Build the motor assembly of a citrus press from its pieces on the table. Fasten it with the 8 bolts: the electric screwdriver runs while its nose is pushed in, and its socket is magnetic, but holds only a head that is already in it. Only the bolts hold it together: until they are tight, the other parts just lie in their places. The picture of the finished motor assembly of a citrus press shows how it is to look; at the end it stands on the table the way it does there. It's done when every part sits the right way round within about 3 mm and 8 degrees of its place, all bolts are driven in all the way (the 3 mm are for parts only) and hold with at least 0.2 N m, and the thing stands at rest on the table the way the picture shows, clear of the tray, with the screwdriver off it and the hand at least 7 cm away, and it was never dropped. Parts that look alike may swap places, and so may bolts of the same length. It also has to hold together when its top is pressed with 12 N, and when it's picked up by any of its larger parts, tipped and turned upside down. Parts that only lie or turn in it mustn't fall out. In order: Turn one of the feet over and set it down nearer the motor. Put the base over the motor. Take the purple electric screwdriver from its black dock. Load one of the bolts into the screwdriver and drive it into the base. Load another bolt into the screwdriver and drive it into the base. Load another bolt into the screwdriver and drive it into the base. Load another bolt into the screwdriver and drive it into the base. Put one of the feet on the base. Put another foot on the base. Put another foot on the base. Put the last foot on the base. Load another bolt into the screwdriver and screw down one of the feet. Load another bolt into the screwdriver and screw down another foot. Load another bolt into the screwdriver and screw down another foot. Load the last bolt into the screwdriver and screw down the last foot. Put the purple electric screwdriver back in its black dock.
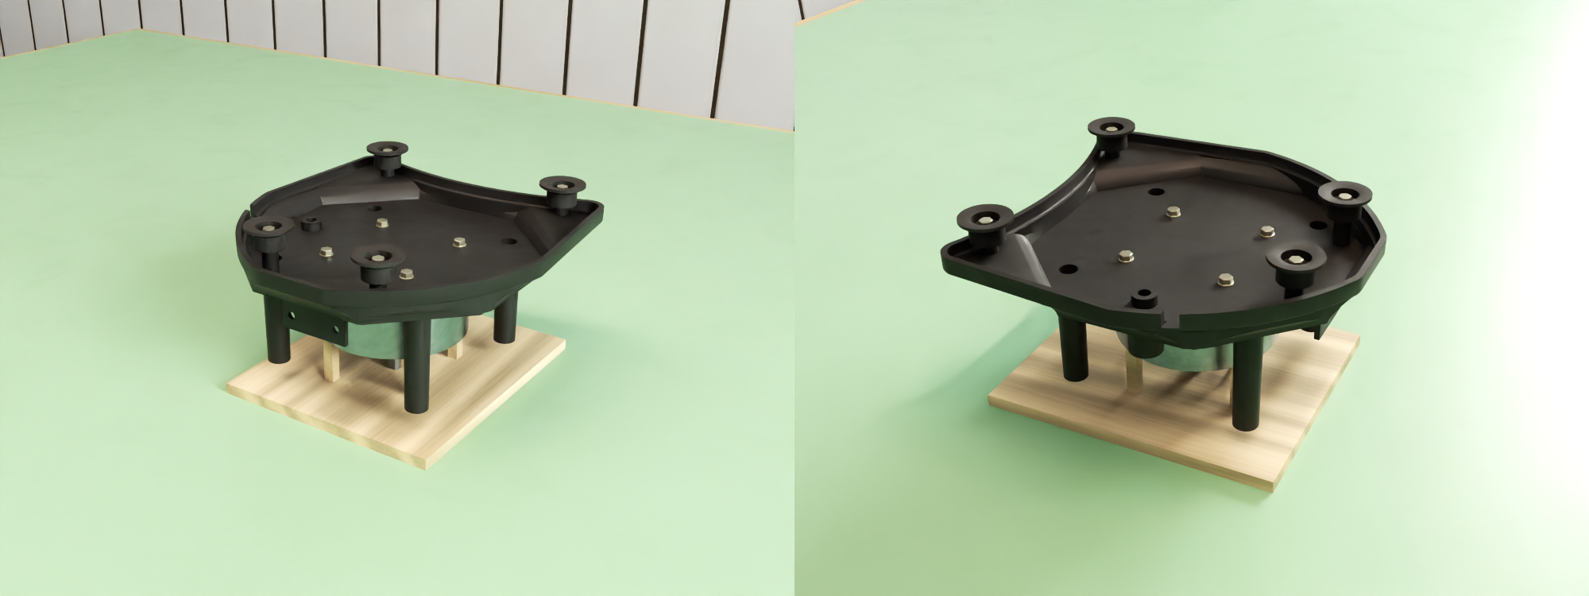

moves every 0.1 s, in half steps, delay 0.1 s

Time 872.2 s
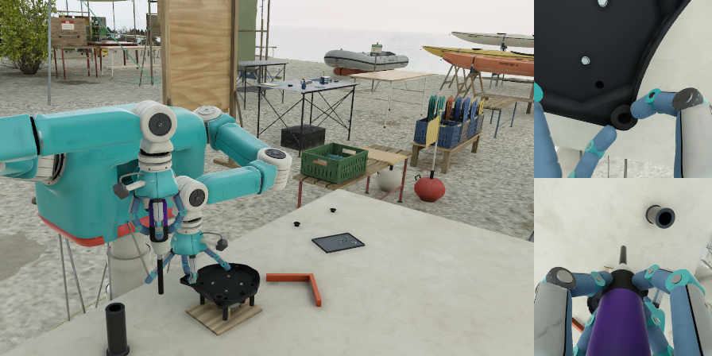C519 R451596453502600499474501597028t500478620i520500619m500519619r479500620e385549421 L459644490500600501538500407023t500519612i596500608m500482612r405500609e506591544

Ri467498474m496469478r536498472
Ri467498474m496469478r536498472
Ri467498474m496469478r536498472
Ri467498474m496469478r536498472
Ri467498474m496469478r536498472
Ri467498474m496469478r536498472
Ri467498474m496469478r536498472
Ri467498474m496469478r536498472
Ri467498474m496469478r536498472
Ri467498474m496469478r536498472
Ri467498474m496469478r536498472
Ri467498474m496469478r536498472
Ri467498474m496469478r536498472
Ri467498474m496469478r536498472
Ri467498474m496469478r536498472
Ri467498474m496469478r536498472
Ri467498474m496469478r536498472
Ri467498474m496469478r536498472
Ri467498474m496469478r536498472
Ri467498474m496469478r536498472
Ri467498474m496469478r536498472
Ri467498474m496469478r536498472
Ri467498474m496469478r536498472
Ri467498474m496469478r536498472
Ri467498474m496469478r536498472 L499498503
Ri467498474m496469478r536498472 L497498505
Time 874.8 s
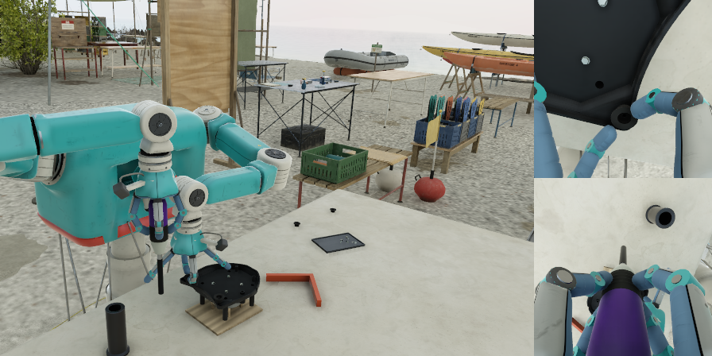C519 R451596453502600499474501597028t500478620i520500619m500519619r479500620e385549421 L459644490500600500538500407023t500519612i596500608m500482612r404500608e507591544

Ri467498474m496469478r536498472 Lt500499499
Ri467498474m496469478r536498472 Lt500503499m500496499
Ri467498474m496469478r536498472 L498496501
Ri467498474m496469478r536498472 Lt500503500m500497500
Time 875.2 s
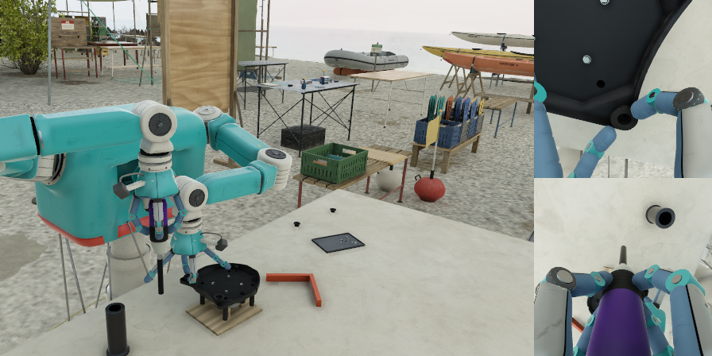C519 R451596453502600499474501597028t500478620i520500619m500519619r479500620e385549421 L459644490500600501538501407027t500521611i596500608m500480611r404500608e507591544

Ri467498474m496469478r536498472
Ri467498474m496469478r536498472
Ri467498474m496469478r536498472
Ri467498474m496469478r536498472
Ri467498474m496469478r536498472
Ri467498474m496469478r536498472
Ri467498474m496469478r536498472
Ri467498474m496469478r536498472
Ri467498474m496469478r536498472
Ri467498474m496469478r536498472
Ri467498474m496469478r536498472
Ri467498474m496469478r536498472
Ri467498474m496469478r536498472
Ri467498474m496469478r536498472
Ri467498474m496469478r536498472
Ri467498474m496469478r536498472
Ri467498474m496469478r536498472
Ri467498474m496469478r536498472
Ri467498474m496469478r536498472
Ri467498474m496469478r536498472
Ri467498474m496469478r536498472
Ri467498474m496469478r536498472
Ri467498474m496469478r536498472
Ri467498474m496469478r536498472
Ri467498474m496469478r536498472
Ri467498474m496469478r536498472
Ri467498474m496469478r536498472
Ri467498474m496469478r536498472
Ri467498474m496469478r536498472
Ri467498474m496469478r536498472
Ri467498474m496469478r536498472
Ri467498474m496469478r536498472
Ri467498474m496469478r536498472
Rt499525484i467498474m496469478r536498472
Ri467498474m496469478r536498472
Ri467498475m496469478r536498473
Ri467498475m496469478r536498473
Ri467498474m496469478r536498472
Ri467498474m496469478r536498472
Ri467498474m496469478r536498472
Ri467498475m496469478r536498473
Ri467498475m496469478r536498473
Ri467498474m496469478r536498472
Ri467498474m496469478r536498472
Ri467498475m496469478r536498473
Ri467498475m496469478r536498473
Ri467498475m496469478r536498473
Ri467498474m496469478r536498472
Ri467498474m496469478r536498472
Ri467498475m496469478r536498473
Ri467498475m496469478r536498473
Ri467498475m496469478r536498473
Ri467498474m496469478r536498472
Ri467498474m496469478r536498472
Ri467498475m496469478r536498473
Ri467498475m496469478r536498473
Ri467498475m496469478r536498473
Ri467498475m496469478r536498473
Ri467498475m496469478r536498473
Ri467498475m496469478r536498473
Ri467498475m496469478r536498473
Ri467498475m496469478r536498473
Ri467498475m496469478r536498473
Ri467498475m496469478r536498473
Ri467498475m496469478r536498473
Ri467498475m496469478r536498473
Ri467498475m496469478r536498473
Ri467498475m496469478r536498473
Ri467498475m496469478r536498473
Ri467498475m496469478r536498473
Ri467498475m496469478r536498473
Ri467498475m496469478r536498473
Ri467498475m496469478r536498473
Ri467498475m496469478r536498473
Ri467498475m496469478r536498473
Ri467498475m496469478r536498473
Ri467498475m496469478r536498473
Ri467498475m496469478r536498473
Ri467498475m496469478r536498473
Ri467498475m496469478r536498473
Ri467498475m496469478r536498473
Ri467498475m496469478r536498473
Ri467498475m496469478r536498473
Ri467498475m496469478r536498473
Ri467498475m496469478r536498473
Ri467498475m496469478r536498473
Ri467498475m496469478r536498473
Ri467498475m496469478r536498473
Ri467498475m496469478r536498473
Ri467498475m496469478r536498473
Ri467498475m496469478r536498473
Ri467498475m496469478r536498473
Ri467498475m496469478r536498473
Ri467498475m496469478r536498473
Ri467498475m496469478r536498473
Ri467498475m496469478r536498473
Ri467498475m496469478r536498473
Ri467498475m496469478r536498473
Ri467498475m496469478r536498473
Ri467498475m496469478r536498473
Ri467498475m496469478r536498473
Ri467498475m496469478r536498473
Ri467498475m496469478r536498473
Ri467498475m496469478r536498473
Ri467498475m496469478r536498473
Ri467498475m496469478r536498473
Ri467498475m496469478r536498473
Ri467498475m496469478r536498473
Ri467498475m496469478r536498473
Ri467498475m496469478r536498473
Ri467498475m496469478r536498473
Ri467498475m496469478r536498473
Ri467498475m496469478r536498473
Ri467498475m496469478r536498473
Ri467498475m496469478r536498473
Ri467498475m496469478r536498473
Ri467498475m496469478r536498473
Ri467498475m496469478r536498473 Lt500503500m500497500
Ri467498475m496469478r536498473 L501484502t500505500m500495500
Ri467498475m496469478r536498473 L501470504m500495500
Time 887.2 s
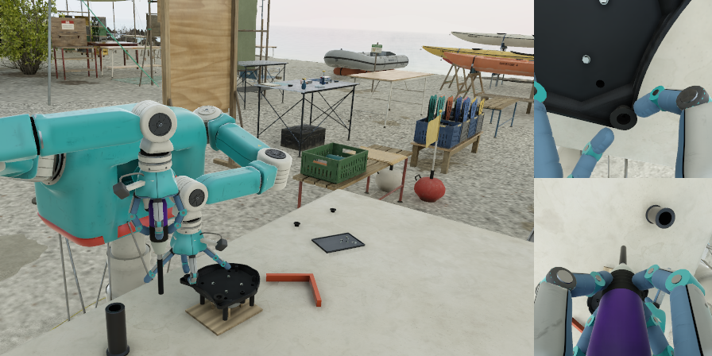C519 R451596453502600499474501597028t500478620i520500619m500519619r479500620e385549421 L459644490500600501538501407032t500523611i596500608m500477611r404500608e507591544

Ri467498475m496469478r536498473 L510458520
Ri467498475m496469478r536498473 L523454541
Ri467498475m496469478r536498473 L542466562
Ri467498475m496469478r536498473 L553482576
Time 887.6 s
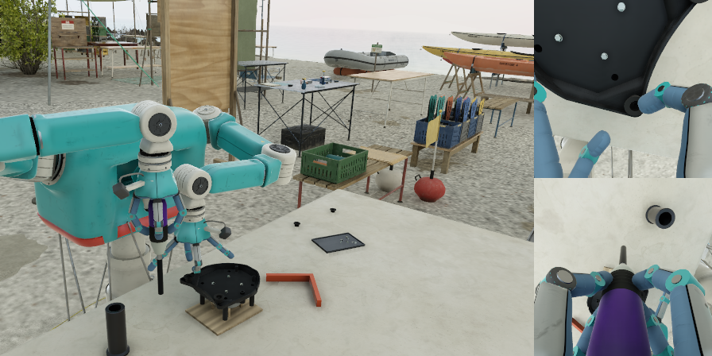C519 R451596453502600499474501597028t500478620i520500619m500519619r479500620e385549421 L464636498500600500538500407040t500527611i596500608m500473611r404500608e514587550

Ri467498475m496469478r536498473 L560492578
Ri467498475m496469478r536498473 L564494576
Ri467498475m496469478r536498473 L564496576
Ri467498475m496469478r536498473 L562496579
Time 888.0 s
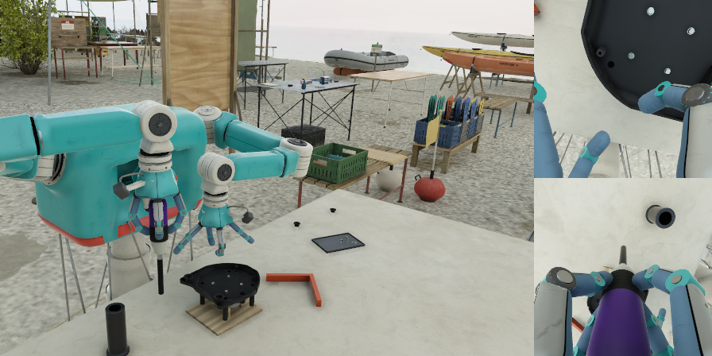C519 R451596453502600499474501597028t500478620i520500619m500519619r479500620e385549421 L476635512500600500538500407040t500527611i596500608m500473611r404500608e526587568

Ri467498475m496469478r536498473 L562496579
Ri467498475m496469478r536498473 L564496576
Ri467498475m496469478r536498473 L563496575
Ri467498475m496469478r536498473 L563496575
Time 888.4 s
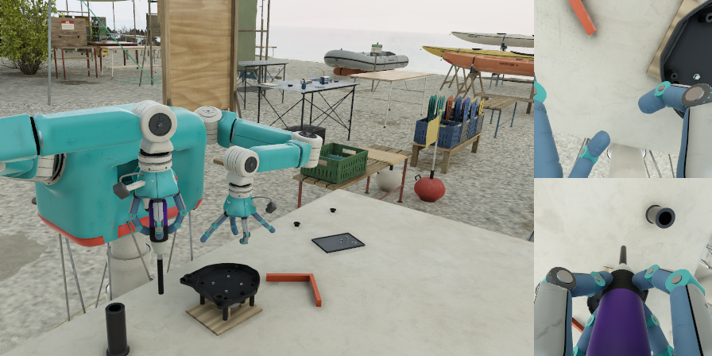C519 R451596453502600499474501597028t500478620i520500619m500519619r479500620e385549421 L490635529500600500538500407040t500527611i596500608m500473611r404500608e533586590

Ri467498475m496469478r536498473 L563496575
Ri467498475m496469478r536498473 L563498575
Ri467498475m496469478r536498473 L563498575
Ri467498475m496469478r536498473 L563498575
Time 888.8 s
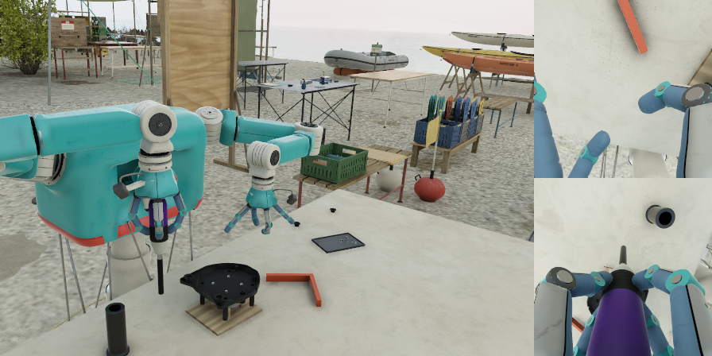C519 R451596453502600499474501597028t500478620i520500619m500519619r479500620e385549421 L506635546500600500538500407040t500527611i596500608m500473611r404500608e534582613

Ri467498475m496469478r536498473 L565496574
Ri467498475m496469478r536498473 L563494575
Ri467498475m496469478r536498473 L557494581
Ri467498475m496469478r536498473 L548498586
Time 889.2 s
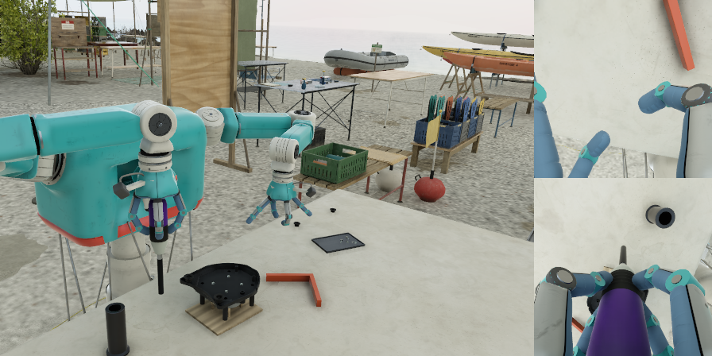C519 R451596453502600499474501597028t500478620i520500619m500519619r479500620e385549421 L518635560500600500538500407040t500527611i596500608m500473611r404500608e528575634

Ri467498475m496469478r536498473 L535498592
Ri467498475m496469478r536498473 L524496595
Ri467498475m496469478r536498473 L516496598
Ri467498475m496469478r536498473 L512496599
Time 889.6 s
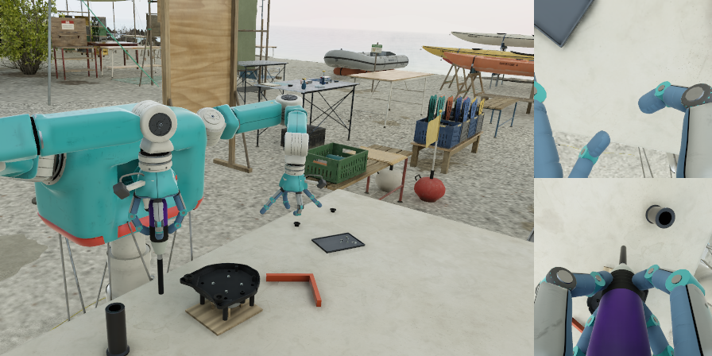C519 R451596453502600499474501597028t500478620i520500619m500519619r479500620e385549421 L525635580500600500538500408040t500527611i596500608m500473611r404500608e516564653

Ri467498475m496469478r536498473 L510494600
Ri467498475m496469478r536498473 L511496597
Ri467498475m496469478r536498473 L513504596
Ri467498475m496469478r536498473 L515514594
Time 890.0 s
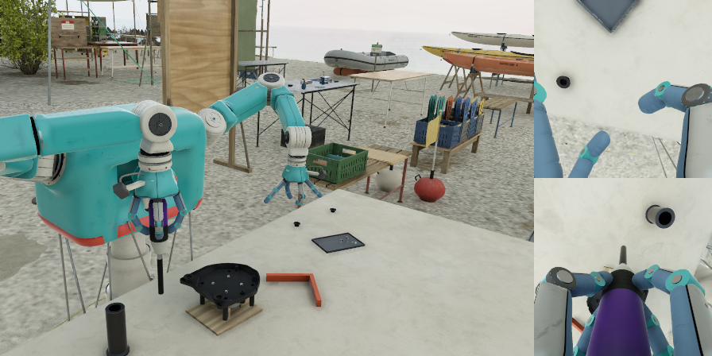C519 R451596453502600499474501597028t500478620i520500619m500519619r479500620e385549421 L529635604500600500538500408040t500527611i596500608m500473611r404500608e500548662

Ri467498475m496469478r536498473 L517536581
Ri467498475m496469478r536498473 L520560563
Ri467498475m496469478r536498473 L519574547
Ri467498475m496469478r536498473 L518574536
